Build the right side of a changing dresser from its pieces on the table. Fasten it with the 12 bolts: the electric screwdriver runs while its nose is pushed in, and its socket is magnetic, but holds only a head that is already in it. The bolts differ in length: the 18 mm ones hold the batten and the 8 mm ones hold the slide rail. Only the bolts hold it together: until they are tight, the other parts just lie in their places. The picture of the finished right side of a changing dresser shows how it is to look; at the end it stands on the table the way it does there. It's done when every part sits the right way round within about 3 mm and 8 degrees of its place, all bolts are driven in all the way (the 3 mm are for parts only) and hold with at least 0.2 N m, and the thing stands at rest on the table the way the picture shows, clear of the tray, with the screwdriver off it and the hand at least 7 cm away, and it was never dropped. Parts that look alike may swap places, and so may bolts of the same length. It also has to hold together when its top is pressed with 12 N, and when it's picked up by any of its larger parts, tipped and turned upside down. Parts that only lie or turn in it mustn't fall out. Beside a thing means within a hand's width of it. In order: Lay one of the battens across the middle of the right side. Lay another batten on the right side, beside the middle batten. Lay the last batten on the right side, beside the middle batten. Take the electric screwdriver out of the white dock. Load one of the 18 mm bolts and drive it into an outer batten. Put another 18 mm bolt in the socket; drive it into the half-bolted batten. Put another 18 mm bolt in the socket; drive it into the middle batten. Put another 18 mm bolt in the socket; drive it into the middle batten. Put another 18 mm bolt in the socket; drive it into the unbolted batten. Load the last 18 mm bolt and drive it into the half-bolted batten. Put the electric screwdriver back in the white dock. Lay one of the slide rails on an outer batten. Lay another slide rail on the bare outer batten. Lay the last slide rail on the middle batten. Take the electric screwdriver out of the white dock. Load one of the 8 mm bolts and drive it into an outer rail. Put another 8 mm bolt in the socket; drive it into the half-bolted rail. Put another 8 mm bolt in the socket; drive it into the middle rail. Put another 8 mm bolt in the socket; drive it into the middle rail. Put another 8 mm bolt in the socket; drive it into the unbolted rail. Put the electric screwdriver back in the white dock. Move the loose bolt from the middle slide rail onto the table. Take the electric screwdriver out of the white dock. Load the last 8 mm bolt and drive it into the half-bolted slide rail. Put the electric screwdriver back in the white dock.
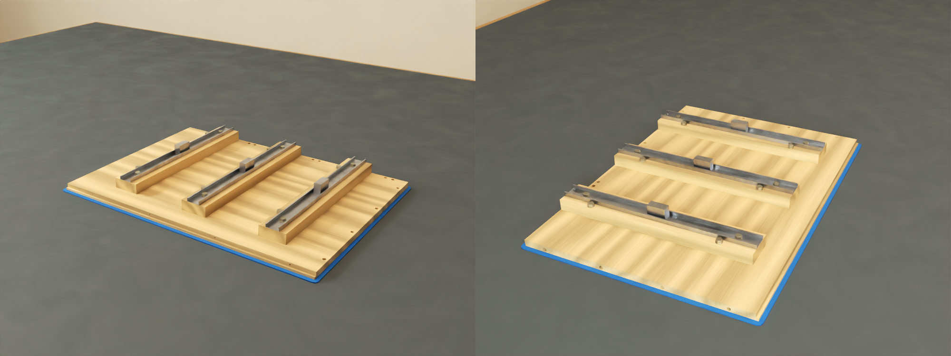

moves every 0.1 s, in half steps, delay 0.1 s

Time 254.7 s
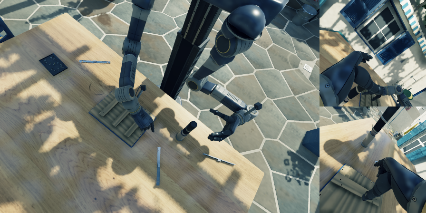C563 R513709319500600494582496443071t515488623i515606624m506544574r490540566l479539559e489667411 L582653306402491517516511598096t515512623i521394624m504394625r488393622l472396602e578671373

hold
hold
L503506501
L501514502
